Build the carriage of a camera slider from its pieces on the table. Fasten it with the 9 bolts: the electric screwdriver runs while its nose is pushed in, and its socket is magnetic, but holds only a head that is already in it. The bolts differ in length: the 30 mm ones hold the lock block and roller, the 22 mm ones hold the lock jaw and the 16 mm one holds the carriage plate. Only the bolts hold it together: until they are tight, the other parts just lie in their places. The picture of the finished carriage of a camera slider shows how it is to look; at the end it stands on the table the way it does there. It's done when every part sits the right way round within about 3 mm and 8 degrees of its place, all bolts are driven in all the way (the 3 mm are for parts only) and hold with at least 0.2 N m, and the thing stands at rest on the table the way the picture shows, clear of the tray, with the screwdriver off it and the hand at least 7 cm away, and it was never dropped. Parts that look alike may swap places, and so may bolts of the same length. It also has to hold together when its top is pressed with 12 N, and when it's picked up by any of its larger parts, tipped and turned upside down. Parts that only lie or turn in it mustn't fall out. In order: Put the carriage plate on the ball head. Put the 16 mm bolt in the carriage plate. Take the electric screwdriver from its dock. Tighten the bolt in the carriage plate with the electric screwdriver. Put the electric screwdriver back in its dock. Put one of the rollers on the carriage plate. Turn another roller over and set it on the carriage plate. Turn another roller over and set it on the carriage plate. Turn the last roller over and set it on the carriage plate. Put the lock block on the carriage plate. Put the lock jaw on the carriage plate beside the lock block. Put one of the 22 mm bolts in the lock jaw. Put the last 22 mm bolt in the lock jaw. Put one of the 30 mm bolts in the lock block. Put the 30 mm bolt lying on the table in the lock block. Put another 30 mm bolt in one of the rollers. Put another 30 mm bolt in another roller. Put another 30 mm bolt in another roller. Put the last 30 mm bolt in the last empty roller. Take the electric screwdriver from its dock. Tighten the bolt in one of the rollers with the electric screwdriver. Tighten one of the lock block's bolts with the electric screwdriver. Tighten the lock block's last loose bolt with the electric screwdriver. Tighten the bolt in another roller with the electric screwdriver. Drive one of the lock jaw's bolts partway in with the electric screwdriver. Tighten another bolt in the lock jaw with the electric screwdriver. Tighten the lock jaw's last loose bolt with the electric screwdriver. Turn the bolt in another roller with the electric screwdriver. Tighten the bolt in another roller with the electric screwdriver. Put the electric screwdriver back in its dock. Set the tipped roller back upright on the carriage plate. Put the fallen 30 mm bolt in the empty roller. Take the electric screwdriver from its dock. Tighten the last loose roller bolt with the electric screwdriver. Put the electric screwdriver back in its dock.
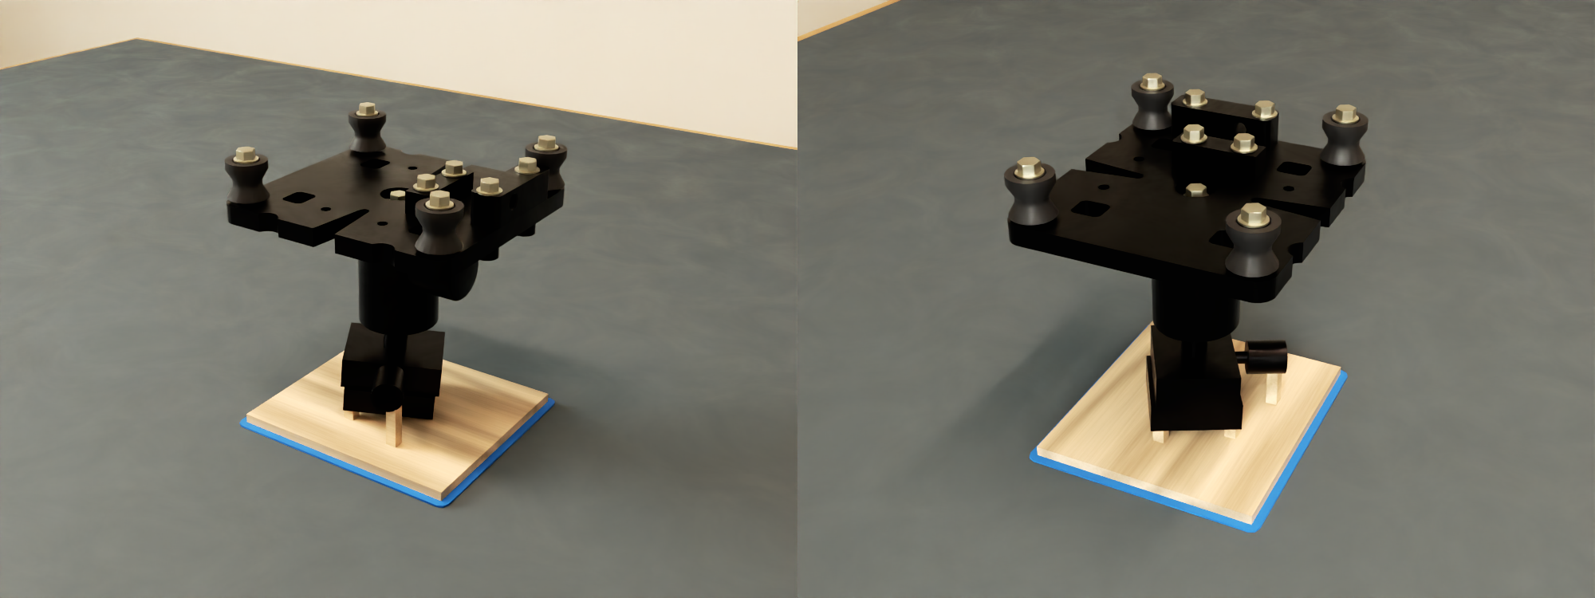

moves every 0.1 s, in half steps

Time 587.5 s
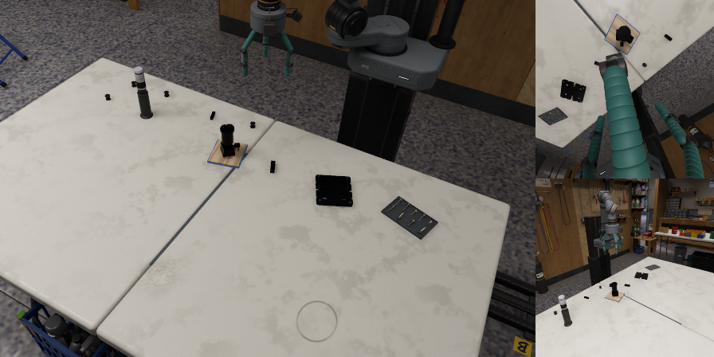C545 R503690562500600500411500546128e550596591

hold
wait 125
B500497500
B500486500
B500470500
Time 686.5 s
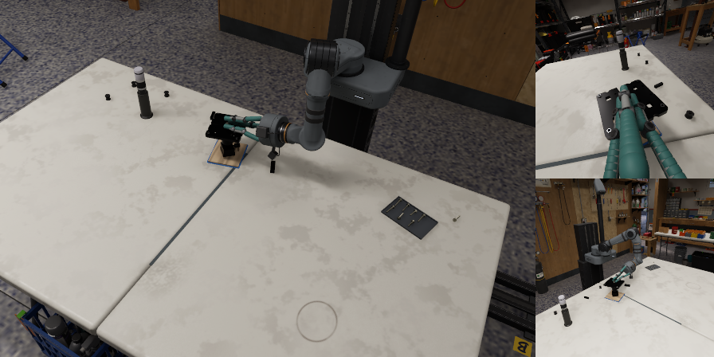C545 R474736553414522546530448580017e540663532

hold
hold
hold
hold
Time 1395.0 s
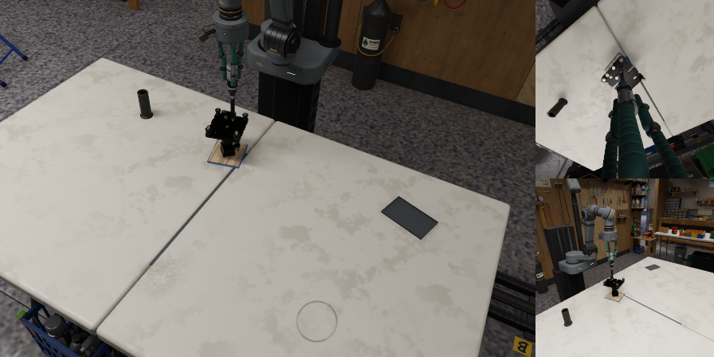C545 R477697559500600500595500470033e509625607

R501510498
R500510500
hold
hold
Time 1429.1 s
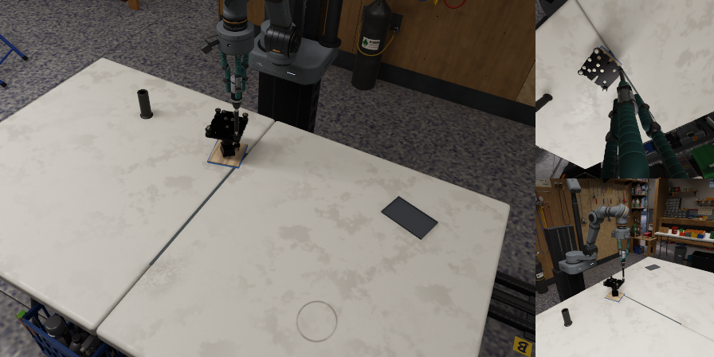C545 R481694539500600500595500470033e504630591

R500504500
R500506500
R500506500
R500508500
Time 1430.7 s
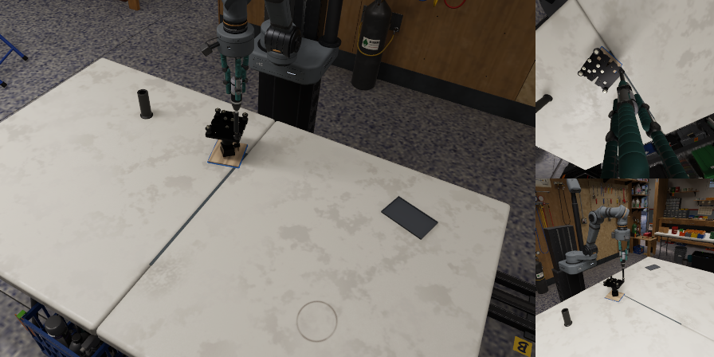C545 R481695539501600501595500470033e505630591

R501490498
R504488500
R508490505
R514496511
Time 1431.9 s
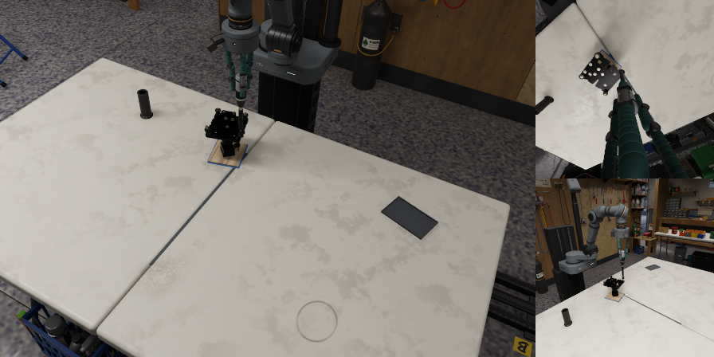C545 R485694540500600500595500470033e507629594

hold
hold
hold
hold
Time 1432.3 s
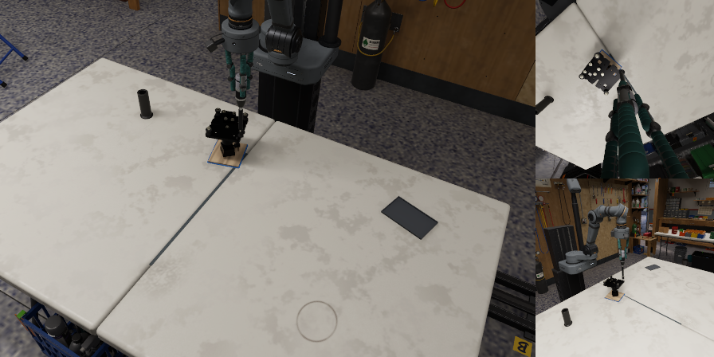C545 R485694540500600500595500470033e507629594

hold
hold
R494498498
R487498494
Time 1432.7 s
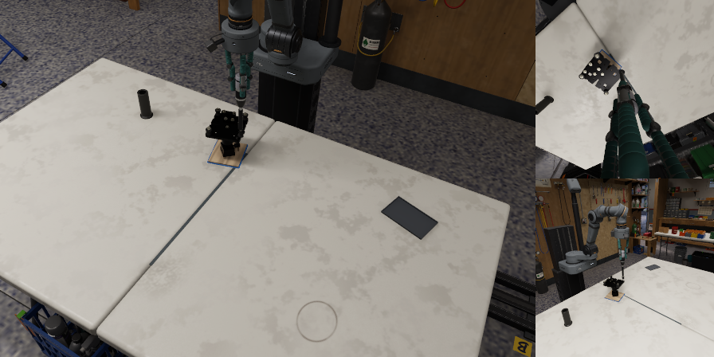C545 R484694540500600500595500470033e507629593

R484500492
R487500494
R492500497
R497502501
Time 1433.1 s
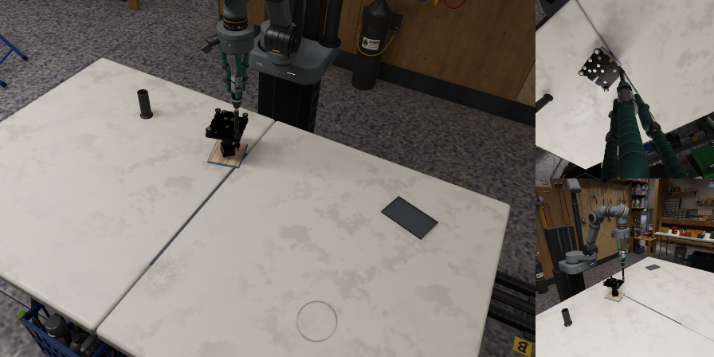C545 R481694539501600500595500470033e505630592

R499506502
R500508500
R500508500
R500508500
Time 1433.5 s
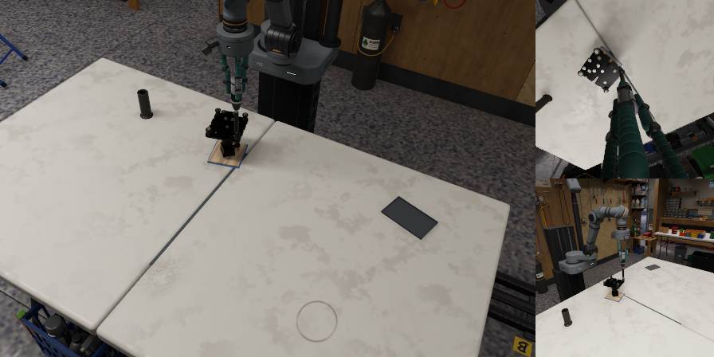C545 R481695539501600500595500470033e505630592

R502506501
hold
hold
hold
hold
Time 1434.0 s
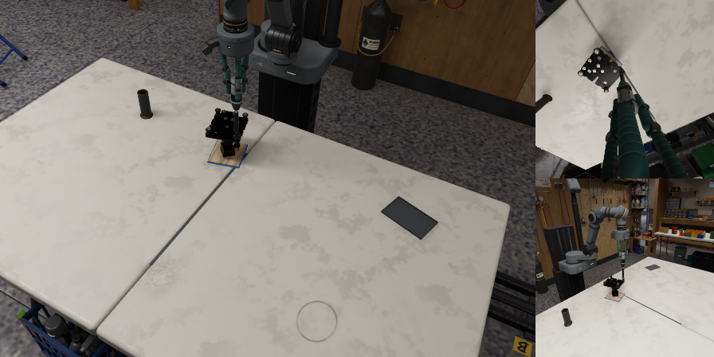C545 R481696539500600500595500470033e505629592

hold
hold
R501502498
R501498498
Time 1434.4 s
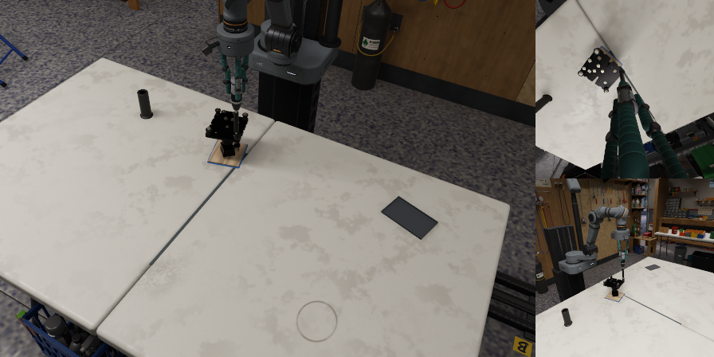C545 R481696539500600500595500470033e505630592

R500494500
R500492500
R502488501
R505488503
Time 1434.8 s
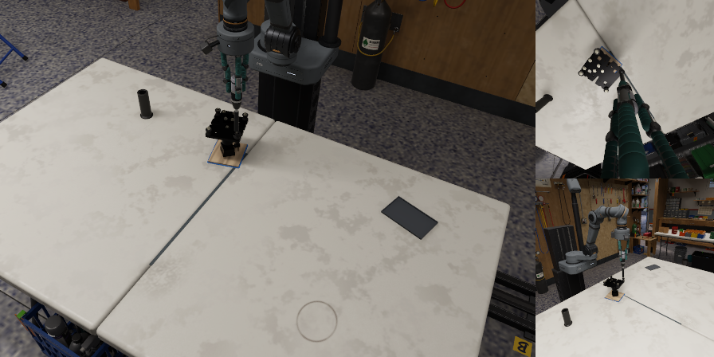C545 R481695539501600500595500470033e505630592

R510490504
R516494508
R518498509
hold
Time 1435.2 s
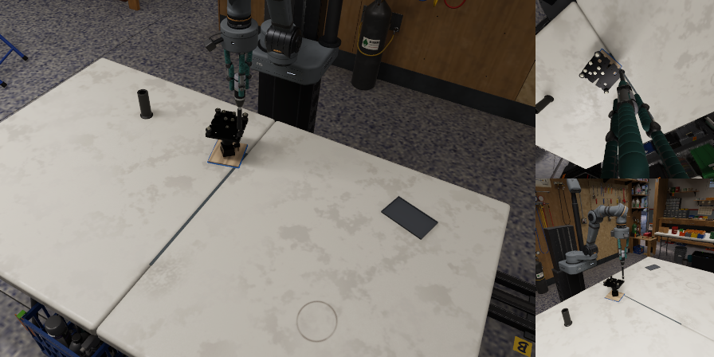C545 R484693541500600500595500470033e507629594

hold
hold
hold
R502498501
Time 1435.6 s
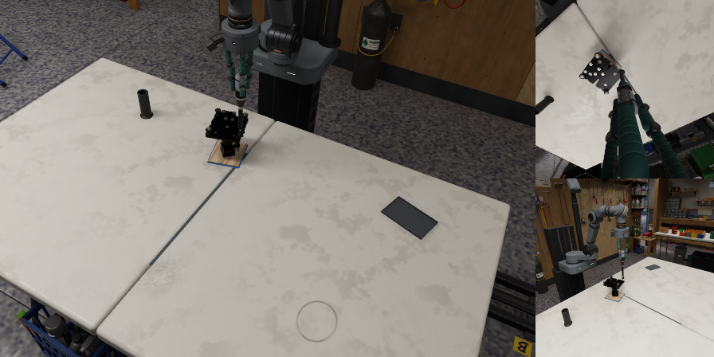C545 R484693541500600500595500470033e507629594

hold
hold
hold
hold
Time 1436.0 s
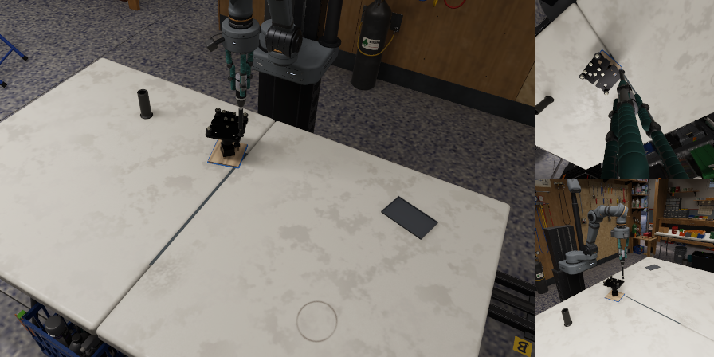C545 R485693541500600500595500470033e507629594

hold
hold
R492500497
R485500493
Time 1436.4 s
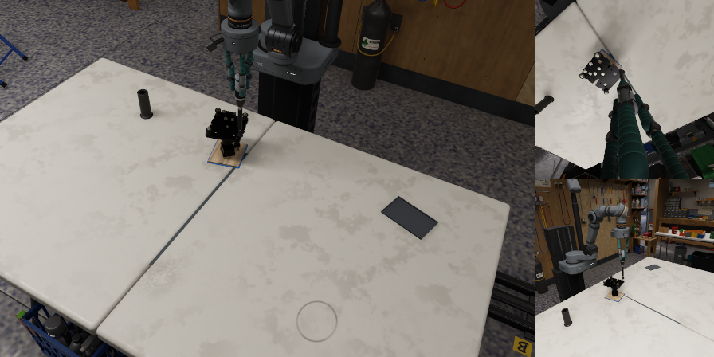C545 R484693540500600500595500470033e507629593

R484500492
R485500493
R493502496
R498504499
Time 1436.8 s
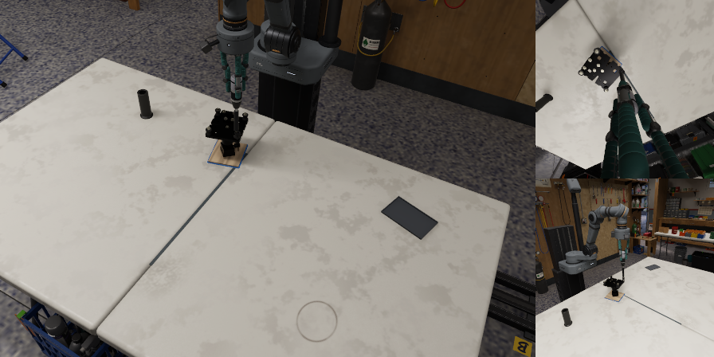C545 R481694539501600500595499470033e504630591

R500506500
R499508502
R499508502
R499510502
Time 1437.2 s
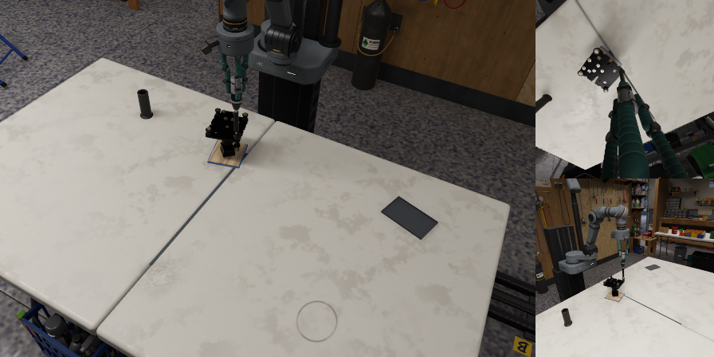C545 R481695539501600500595499470033e505630592

R500510500
hold
hold
hold
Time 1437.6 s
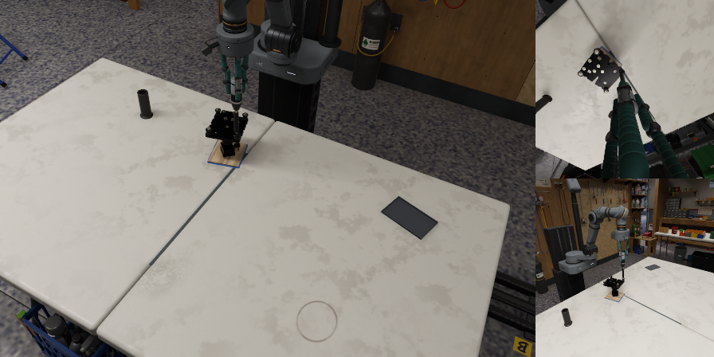C545 R481696539501600500595499470033e505630592

hold
hold
hold
hold
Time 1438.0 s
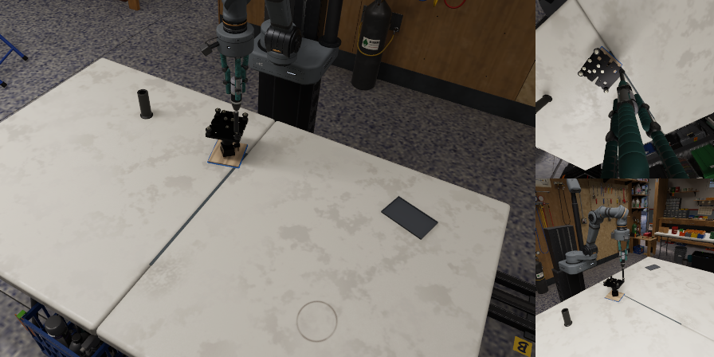C545 R481696539501600500595499470033e505630592

R500500500
R500494500
R501492498
R500490500
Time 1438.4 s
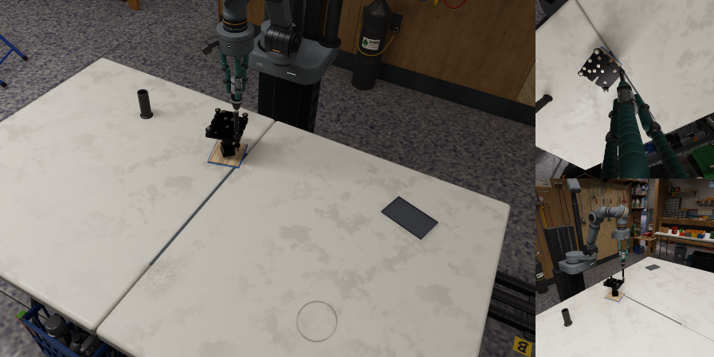C545 R481695539501600500595499470033e505630592

R505488503
R508490505
R516494508
R518498509
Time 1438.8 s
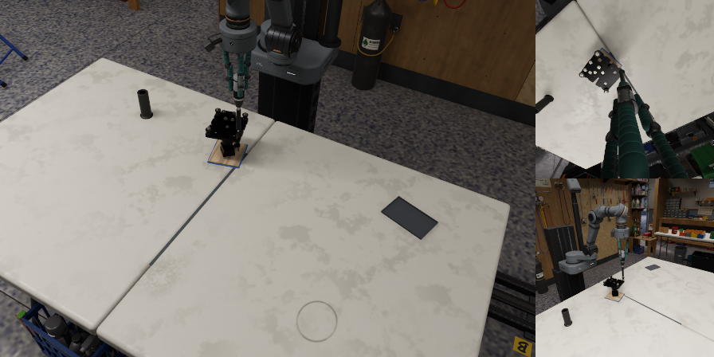C545 R484693540500600500595500470033e506629593

R512498507
hold
hold
hold
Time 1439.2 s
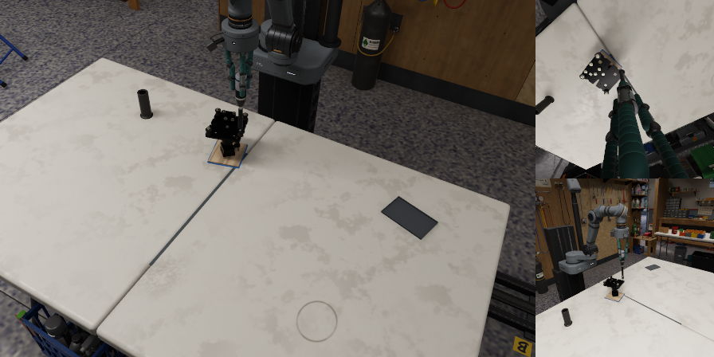C545 R484693541501600500595500470033e507629594

hold
hold
hold
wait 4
R495500497
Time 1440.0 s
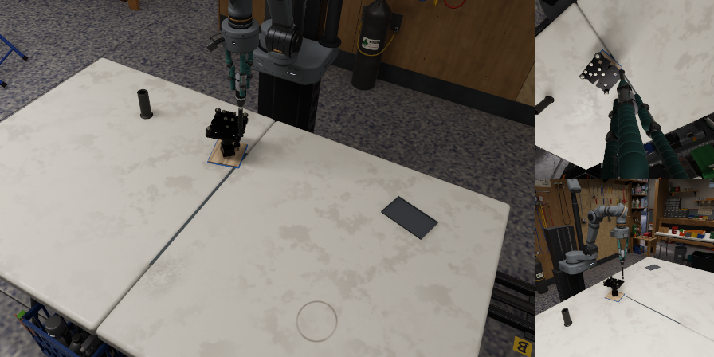C545 R484693541500600500595500470033e507629594

R490500494
R485500493
R487500494
R492502495
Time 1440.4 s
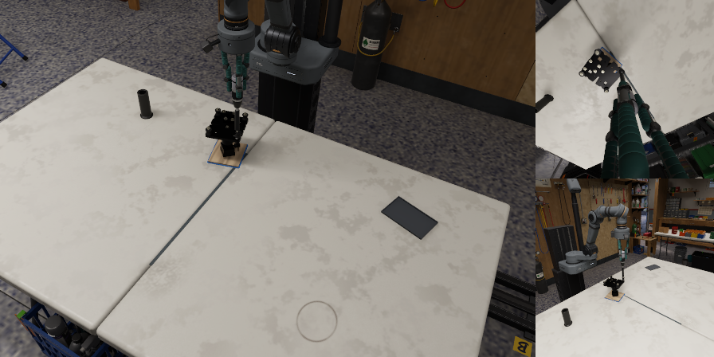C545 R482694539501600500595500470033e505629592

R497504498
R500506500
R500508500
R499508502
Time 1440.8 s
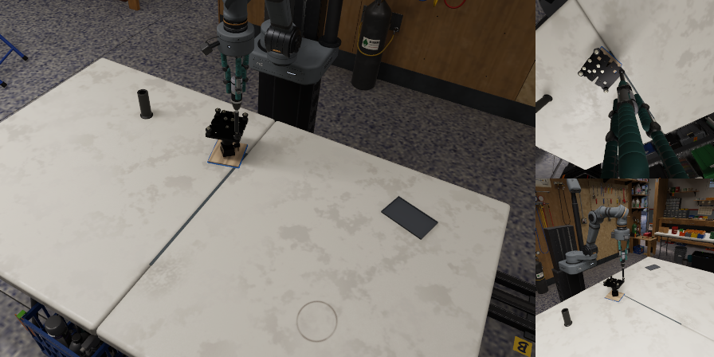C545 R481695539500600500595500470033e505630592

R499508502
R500506500
hold
hold
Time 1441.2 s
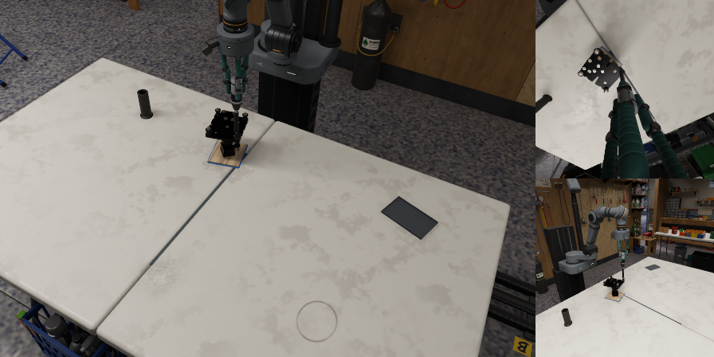C545 R481696539500600500595500470033e505629592

hold
hold
hold
hold
hold
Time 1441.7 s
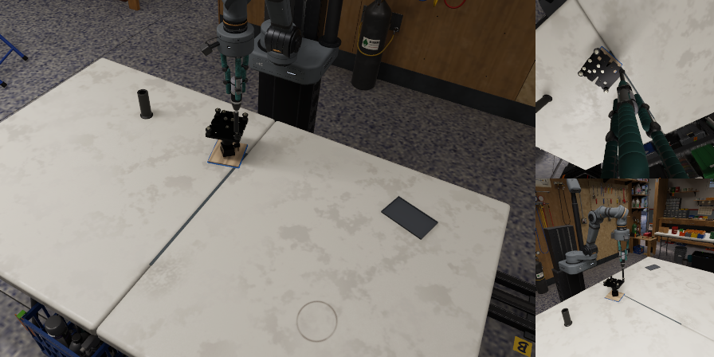C545 R481696539500600500595500470033e505629592

R500500500
R500496500
R500492500
R500490500
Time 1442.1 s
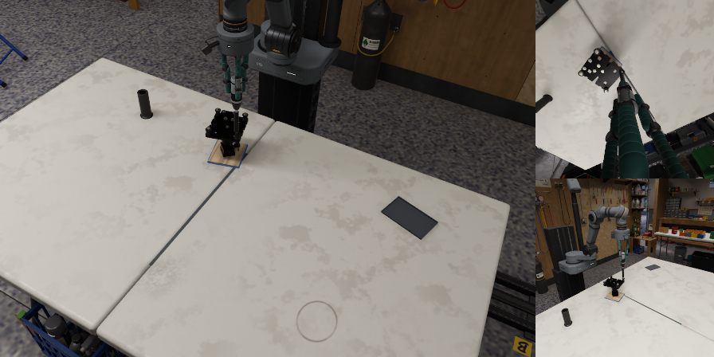C545 R481695539501600500595499470033e505630592

R503488502
R508490505
R516494508
R520498510
